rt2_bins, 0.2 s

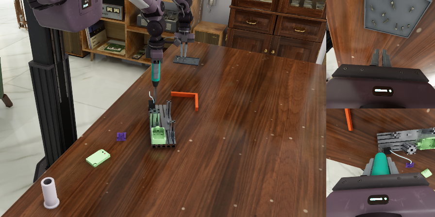R 431 13 193, 1 0 -100, 43 -90 1, 36. L 404 514 73, 10 -26 -96, 95 31 2, 9. Base. Camera 901 -1229 873, -27 79 -54, 93 35 4

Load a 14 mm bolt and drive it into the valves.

0 128 128 128 128 128 128 194 127 155 125 145 144 179 233 128 128 128
